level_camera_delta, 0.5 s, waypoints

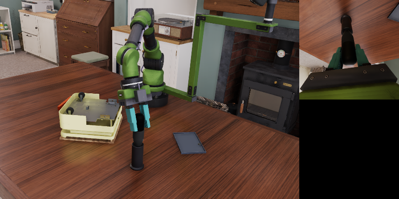R -9 439 800, 21 93 -31, 82 0 57, 37. Camera 1362, 2 40 92, 100 -5 0

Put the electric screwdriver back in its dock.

R500503501500500500523
